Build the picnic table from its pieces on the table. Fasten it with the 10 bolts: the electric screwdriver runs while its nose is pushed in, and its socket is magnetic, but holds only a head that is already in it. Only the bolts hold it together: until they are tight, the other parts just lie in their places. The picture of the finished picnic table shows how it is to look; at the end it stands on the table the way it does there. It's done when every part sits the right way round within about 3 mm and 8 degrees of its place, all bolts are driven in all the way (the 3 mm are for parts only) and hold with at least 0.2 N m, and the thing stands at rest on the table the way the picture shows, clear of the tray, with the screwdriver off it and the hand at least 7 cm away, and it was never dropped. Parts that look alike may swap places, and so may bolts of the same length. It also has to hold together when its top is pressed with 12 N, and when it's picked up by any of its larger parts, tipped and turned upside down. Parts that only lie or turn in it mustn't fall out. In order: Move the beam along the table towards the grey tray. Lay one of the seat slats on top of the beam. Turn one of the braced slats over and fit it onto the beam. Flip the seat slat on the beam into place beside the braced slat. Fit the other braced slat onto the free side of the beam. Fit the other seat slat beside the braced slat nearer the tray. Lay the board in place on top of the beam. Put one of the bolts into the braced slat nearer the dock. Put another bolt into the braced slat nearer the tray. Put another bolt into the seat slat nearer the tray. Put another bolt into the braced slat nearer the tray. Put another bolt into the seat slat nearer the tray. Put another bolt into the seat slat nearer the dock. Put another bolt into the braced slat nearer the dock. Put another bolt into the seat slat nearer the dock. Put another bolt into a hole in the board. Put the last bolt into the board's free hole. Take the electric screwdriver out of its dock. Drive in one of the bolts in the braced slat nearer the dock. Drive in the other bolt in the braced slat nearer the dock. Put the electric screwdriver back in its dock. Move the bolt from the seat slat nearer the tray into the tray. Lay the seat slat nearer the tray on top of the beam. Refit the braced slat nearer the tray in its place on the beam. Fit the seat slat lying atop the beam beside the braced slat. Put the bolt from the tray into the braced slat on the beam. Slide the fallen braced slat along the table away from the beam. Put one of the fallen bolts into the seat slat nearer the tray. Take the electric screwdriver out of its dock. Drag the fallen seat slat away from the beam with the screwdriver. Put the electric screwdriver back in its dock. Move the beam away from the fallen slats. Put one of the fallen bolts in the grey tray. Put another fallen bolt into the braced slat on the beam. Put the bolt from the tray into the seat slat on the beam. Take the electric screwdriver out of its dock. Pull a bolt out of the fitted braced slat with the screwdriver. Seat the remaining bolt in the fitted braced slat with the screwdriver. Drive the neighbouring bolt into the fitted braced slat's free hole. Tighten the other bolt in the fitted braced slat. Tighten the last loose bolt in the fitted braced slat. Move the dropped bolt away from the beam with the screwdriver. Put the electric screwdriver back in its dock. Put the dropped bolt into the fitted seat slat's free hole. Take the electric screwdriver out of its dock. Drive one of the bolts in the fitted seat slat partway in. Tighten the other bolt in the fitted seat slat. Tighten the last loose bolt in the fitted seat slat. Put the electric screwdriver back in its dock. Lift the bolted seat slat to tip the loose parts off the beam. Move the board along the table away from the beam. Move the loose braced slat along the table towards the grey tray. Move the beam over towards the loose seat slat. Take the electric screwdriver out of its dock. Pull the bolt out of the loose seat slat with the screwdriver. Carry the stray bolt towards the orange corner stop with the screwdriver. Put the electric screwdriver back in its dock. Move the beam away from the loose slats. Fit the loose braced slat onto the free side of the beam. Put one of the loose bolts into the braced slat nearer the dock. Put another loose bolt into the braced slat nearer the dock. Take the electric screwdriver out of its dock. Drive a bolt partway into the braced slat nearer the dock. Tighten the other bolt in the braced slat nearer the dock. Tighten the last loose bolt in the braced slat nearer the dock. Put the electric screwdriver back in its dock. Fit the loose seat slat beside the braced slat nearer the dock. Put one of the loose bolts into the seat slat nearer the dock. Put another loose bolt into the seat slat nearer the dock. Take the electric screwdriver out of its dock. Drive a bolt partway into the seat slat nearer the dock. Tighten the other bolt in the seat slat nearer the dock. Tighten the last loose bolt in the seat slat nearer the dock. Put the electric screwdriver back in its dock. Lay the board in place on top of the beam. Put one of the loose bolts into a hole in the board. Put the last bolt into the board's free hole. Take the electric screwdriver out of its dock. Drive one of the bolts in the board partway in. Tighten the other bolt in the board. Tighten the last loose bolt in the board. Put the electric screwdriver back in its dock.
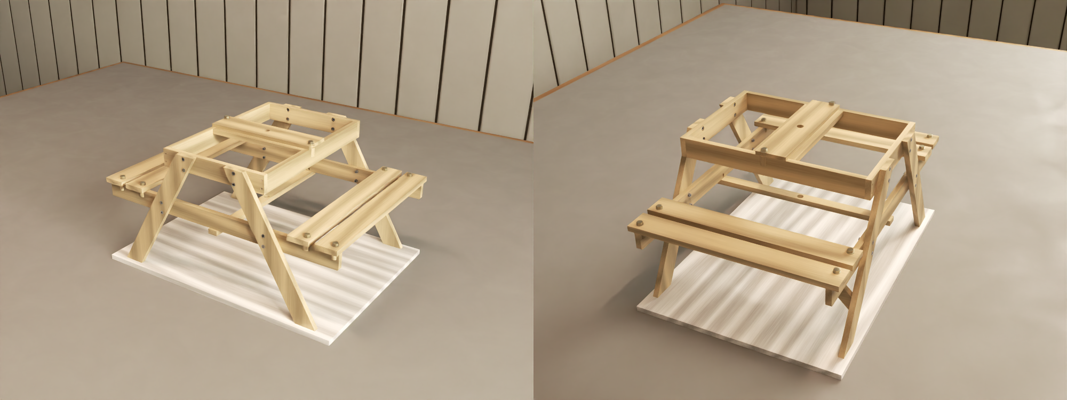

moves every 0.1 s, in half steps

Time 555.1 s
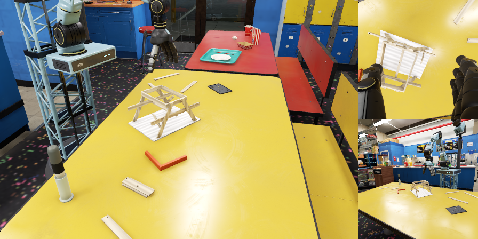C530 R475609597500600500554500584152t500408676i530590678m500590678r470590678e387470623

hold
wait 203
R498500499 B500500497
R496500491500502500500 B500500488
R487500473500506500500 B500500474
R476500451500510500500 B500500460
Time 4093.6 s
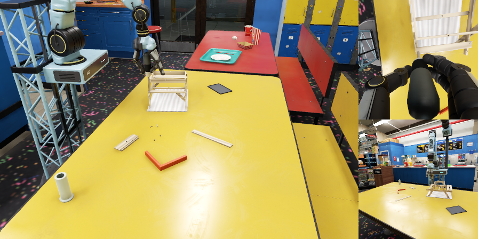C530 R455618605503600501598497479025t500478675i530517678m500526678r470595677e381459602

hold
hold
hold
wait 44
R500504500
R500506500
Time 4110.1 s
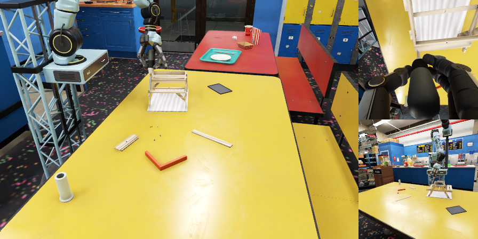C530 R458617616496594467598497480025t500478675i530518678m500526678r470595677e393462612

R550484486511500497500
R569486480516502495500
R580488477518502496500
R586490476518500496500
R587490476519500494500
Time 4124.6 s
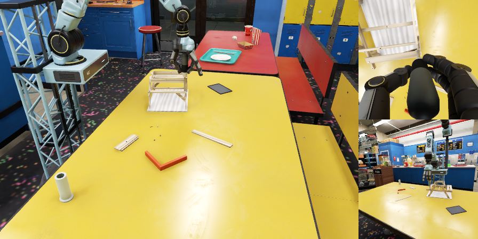C530 R504620605503600501597497477024t500478675i530518678m500526678r470595677e417473598

R499506497
hold
hold
hold
hold
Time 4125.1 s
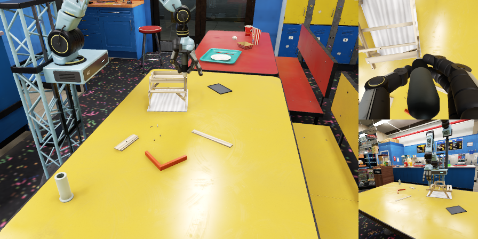C530 R504620605503600502597497477024t500478675i530518678m500526677r470595677e417473598

hold
hold
hold
hold
hold
hold
hold
Rm500479493
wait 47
R498504499
R498500499
R497498496504500500500
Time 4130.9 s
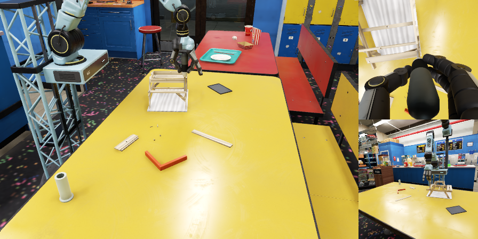C530 R504619605503600502597497477024t500478675i530518678m500526678r470595677e416472598

R494502481515500497500e493498476
R491508466526500494500e490500459
R489512458533500493500e493504446
R488516455538500493500e498510440
R488518455539502491500e505514439
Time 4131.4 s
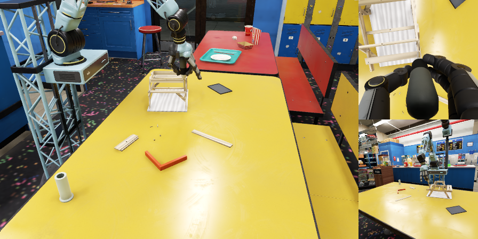C530 R502621598508597525597498477024t500478675i530518678m500526677r470595677e414473588

R489516460534502491500e509516446
R495506479
R500496496
R501482507497500501500
R501478507493500501500
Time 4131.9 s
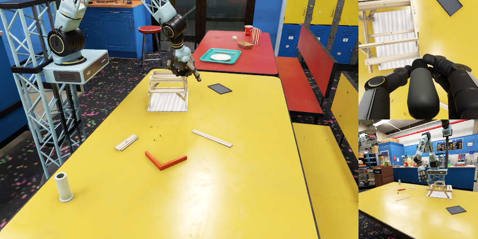C530 R501621594512592538597497475024t500478675i530518678m500526678r470595677e414474582

R503484504
R501494503
hold
hold
hold
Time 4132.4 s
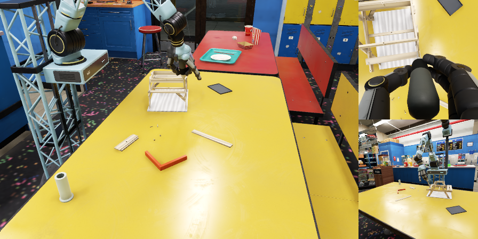C530 R501619594512593536597497476024t500478675i530518678m500526678r470595677e413473584

hold
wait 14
R499496497i500480492
R495494493499502502500
R489490483499504502500
R478488465499506502500
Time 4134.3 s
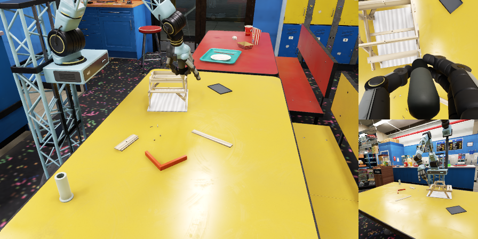C530 R500619592512593535597498474024t500478675i530518678m500526678r470595677e412472584

R466488445498510504500
R455490431496512503500
R448492424495514504500
R443494420495516504500
R444496418495516504500
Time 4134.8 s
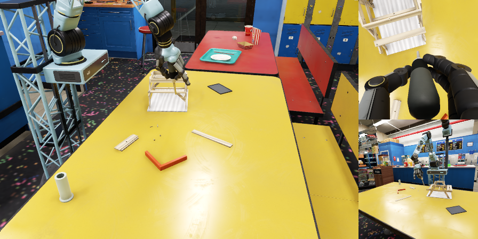C530 R487617572513594530592499461024t500478675i530518678m500526678r470595677e404469582

R443494420495516504500
R442494421494516506500
R443496420496516507500
R444496418497516505500
R443496415495516504500
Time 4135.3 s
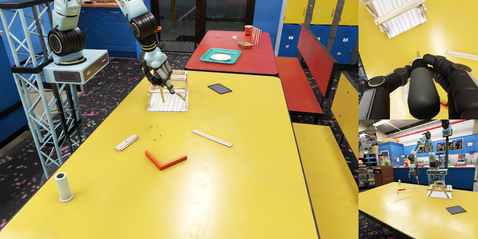C530 R471616549513596525585502448024t500478675i530518678m500526678r470595677e397467579

R442492417495516504500
R443492420494516506500
R442494421494516506500
R443496424495514504500
R442496421495514504500
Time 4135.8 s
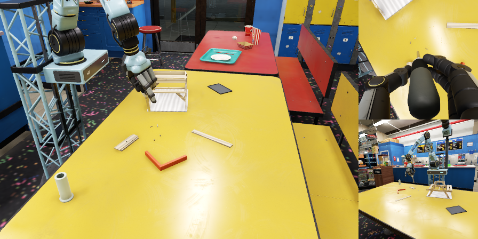C530 R456615528513597519577503436024t500478675i530518678m500526678r470595677e392466576

R445496421495516504500
R447494422495516504500
R448494420494516506500
R448496420494516506500
R446496419495516504500
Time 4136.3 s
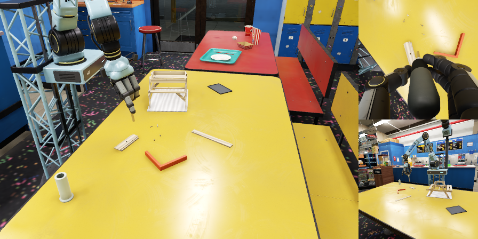C530 R441614506511598514566503425024t500478675i530518678m500526678r470595677e391467570

R443496420495516504500
R445496421494516503500
R449496421493516505500
R447496422494516506500
R447494422495516504500
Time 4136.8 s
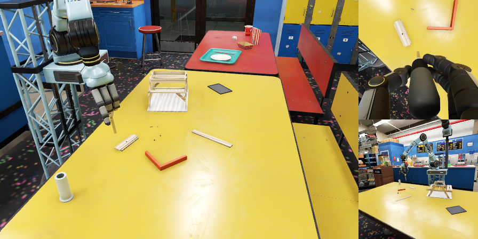C530 R426614484509599508553502415024t500478675i530518678m500526678r470595677e391470562

R448494420495516504500
R448492420495514504500
R448494420495514504500
R444494418494516503500
R444494418494516503500
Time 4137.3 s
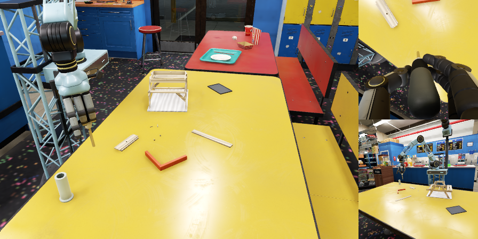C530 R412613461506600503540501409024t500478675i530518678m500526678r470595677e391475552

R444494418495516504500
R445496421495516504500
R447498422493516505500
R448498427494514503500
R453502436495512504500
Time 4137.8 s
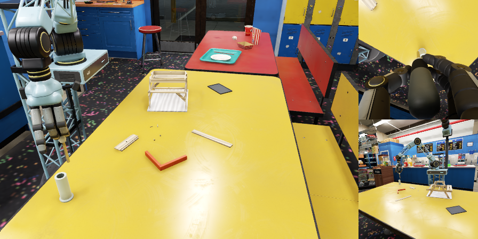C530 R397612440502600499527498404024t500478675i530518678m500525678r470595677e391482540

R463508451496510503500
R478512470497506501500
R490508488497504501500
R499504497t500523490
R502500501
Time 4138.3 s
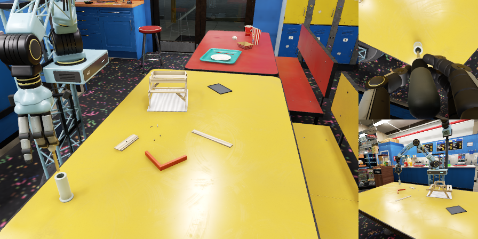C530 R393615434501600498523498403024t500478675i530518678m500525678r470595677e391486535

hold
hold
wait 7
R500500500
R500504500
R498510499499500497500
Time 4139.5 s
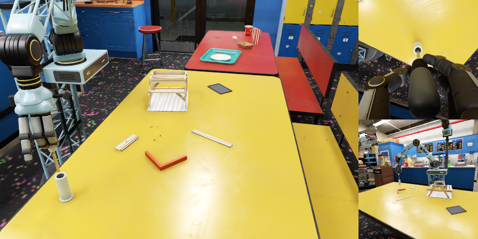C530 R393616434501600497523497403024t500478675i530518678m500525678r470595677e391486534

R497518501
R496528503499500497500
R497542501
R498554499
R500564500
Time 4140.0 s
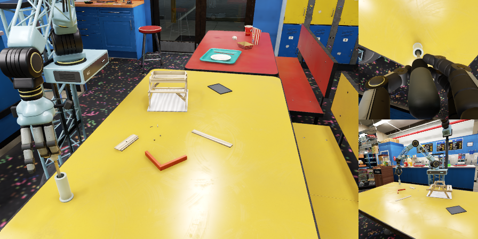C530 R392624434502600497523497403024t500478675i530518678m500525678r470595677e391490530

R502564501
R501560503
R500548500m500480493
R499534502
R500520500
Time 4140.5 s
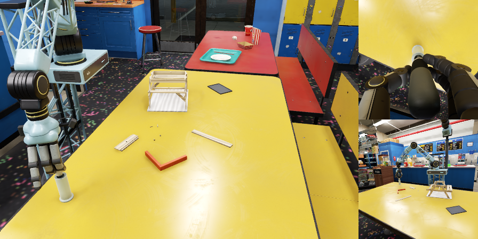C530 R393641434502600497523497403024t500478675i530518678m500525678r470595677e393496524

R500512500
R500506500
Ri500480491
hold
hold
hold
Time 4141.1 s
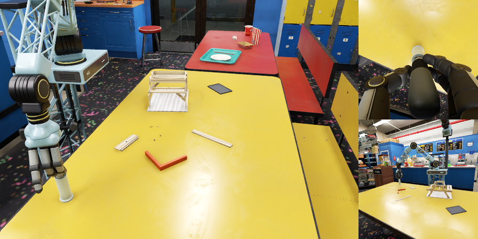C530 R393643434502600497523497403024t500478675i530518678m500525678r470595677e393497523

hold
R500498500
R500502500
R500504500
hold
R498502499
R500498500
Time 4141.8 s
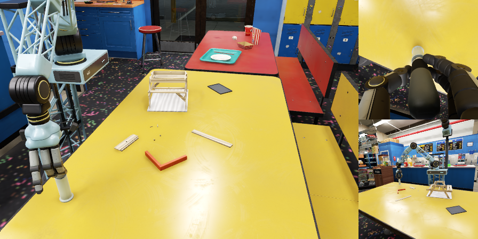C530 R393644434502600497523497403024t500478675i530518678m500525678r470595677e393498522

R500496500
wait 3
Ri500480492
Ri500481492m500481493
R498500499t500511496i500491497m500491497
Rt500499500i500499500m500499500
Ri500501500m500501500
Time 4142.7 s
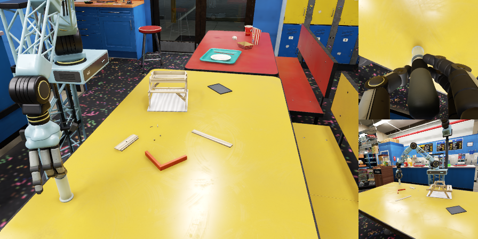C530 R393644434503600497523497403026t500476675i530518678m500526678r470595677e393498522

hold
Rt500501500i500501500m500501500
Rt500500499i500501500m500501500
Rt500495500i500506500m500505500r500504498
Rt500490500i500514500m500510500r500516491
Rt500485500i500520499m500511500r500519489
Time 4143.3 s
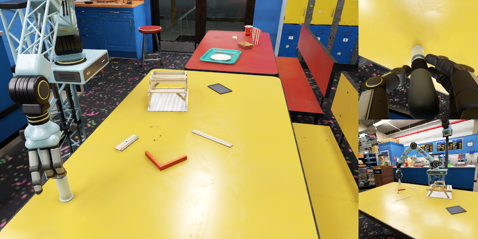C530 R393644434502600497523496403037t500471676i530525678m500532678r470599674e393498522

Ri500515500m500511500r500519488
Ri500507500m500506500r500515489
Rm500502500r500511491
R501496503m500499500r500507494
R499490502m500498500
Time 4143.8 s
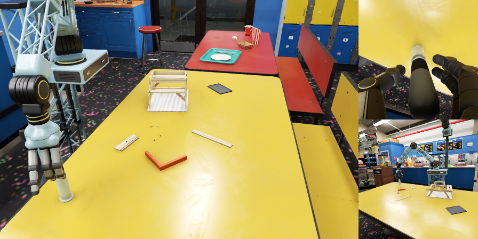C530 R393644434502600497523496403058t500459675i530539678m500541678r470622659e393498522

R499476502m500498500
R500460500r500501499
R500442500
R503428499
R503416499
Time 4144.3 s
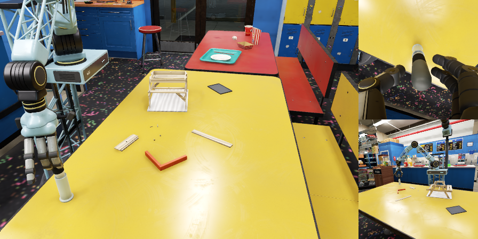C530 R393631434503600497523496403057t500459675i530539678m500539678r470624657e392492528

R501408503
R499412502
R500420500
R501440498
R500458500
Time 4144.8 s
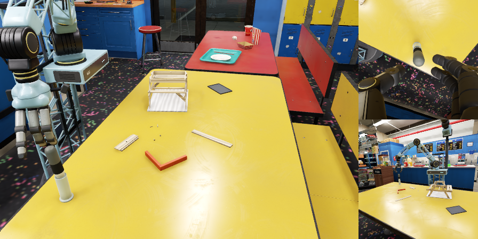C530 R393610434503600496523496403057t500459675i530539678m500539678r470624657e389484537

R498478499
R498492499
hold
hold
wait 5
Rt500494503i500510502m500506502
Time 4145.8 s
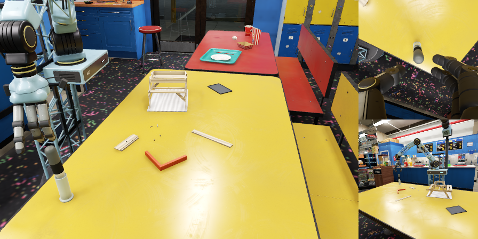C530 R393607434502600497523496403057t500459675i530539678m500539678r470624657e389483538

Rt500478506i500533503m500522504
Rt500462504i500557496m500537503
Rt500459499i500568482m500538499
Rt500467495i500546483m500531495
Ri500524486m500518496
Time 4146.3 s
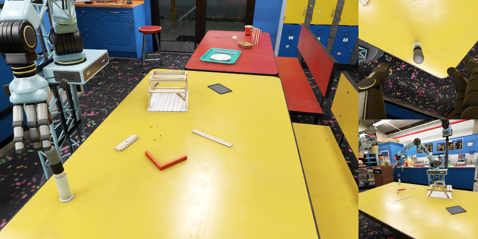C530 R393607434502600497523496403141t500417679i530610668m500582680r470624657e389483538

Rt500490497i500515489
hold
hold
hold
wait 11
R502500501t500502500m500498500
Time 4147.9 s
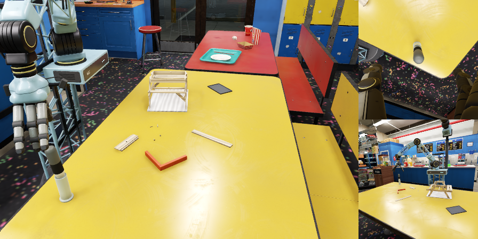C530 R393607434502600497523496403152t500407676i530624657m500591678r470624657e389483538

R509502505500496500500t500505500m500494500
R520506513500490500500t500508500m500491500
R536514526500482500500t500510500m500490500
R551522536500476500500t500510499m500490499
R566528547500470500500t500509499m500490499
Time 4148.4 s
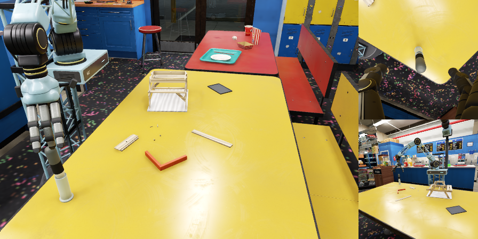C530 R398609438503600497532496405139t500417677i530625657m500580679r470624657e390482540

R575532551498466499500t500507499m500490499
R580532554499466497500t500506500m500490500
R578530553501466498500t500506500m500489500
R577532550500464500500t500507500m500489501
R580536550500464500500t500508500m500489501
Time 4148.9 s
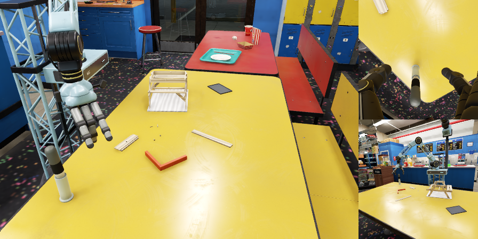C530 R421619453504600498563495423110t500429676i530625657m500562678r470624657e395481544

R579536551500466500500t500509500m500489500
R579532551500464500500t500509500m500489500
R578530553501464498500t500509500m500489496
R579530551501466498500t500509500m500489491
R579530551498466499500t500509500m500489487
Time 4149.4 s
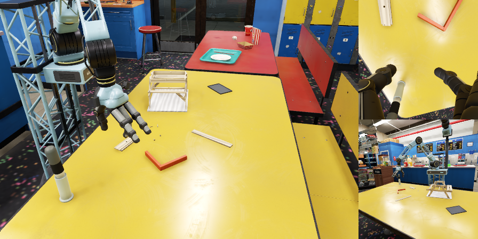C530 R442628467505600500585496448080t500440676i530625657m500544674r470624657e402483546

R581530552498464499500t500509500m500490486
R581530552501464498500t500509499m500490490
R581530548501466498500t500510494m500490495
R583530549500466500500t500511489m500491498
R581530552498464499500t500511485m500495499
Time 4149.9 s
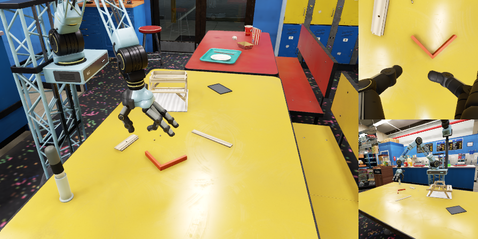C530 R464636481505600501598496479050t500455671i530625657m500528660r470624657e411487547

R580532554499464497500t500510487m500496500
R576532552501464498500t500510491m500498500
R581534552500466500500t500508496
R584536552498466499500t500506499
R582534551499464497500t500505501
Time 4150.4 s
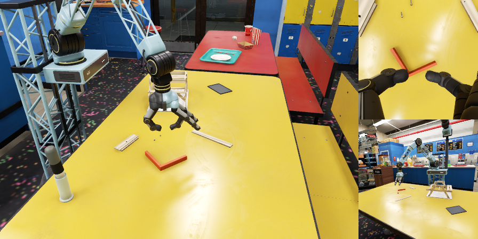C530 R484644494504600502599495509033t500469657i530625657m500525660r470624657e422494547

R578532549501464498500t500504501
R578530549500466500500
R581530552498466499500
R581530552499464497500
R578532549499464497500
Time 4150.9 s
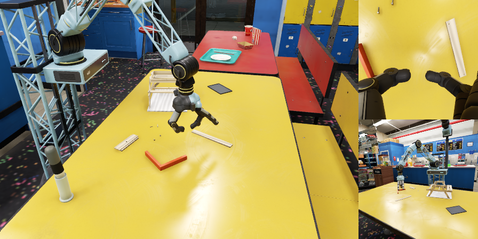C530 R508654509504600504589495545028t500473658i530625657m500525660r470624657e434504548

R578534549501466498500
R579534551501464498500
R576534552498464499500
R571536549498468499500
R561534542499474497500
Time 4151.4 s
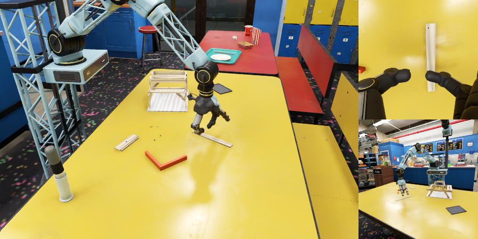C530 R529663522502600505570495572028t500473658i530625657m500524660r470624657e446518550

R547532530499480497500
R529524518499486497500
R515518510
hold
R500502500500500500500
